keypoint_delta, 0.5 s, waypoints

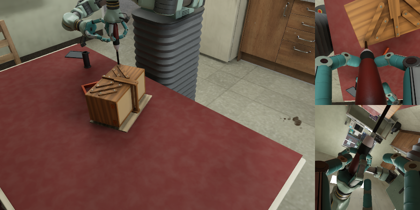R -269 508 1249, 87 10 -49, 49 0 87, 70, tips 0 -43 147, 37 21 147, -37 21 147. L -211 514 1200, -3 100 -5, -17 -5 -98, 26, tips 0 22 132, 19 -11 132, -17 -9 132. Base. Camera 835, 0 61 79, 100 1 0

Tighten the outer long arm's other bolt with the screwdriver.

R504499495501500504497500496t500500500i499500500m500501499 L500489500501500515496498485t501486491i478513481m516504491 B500500500
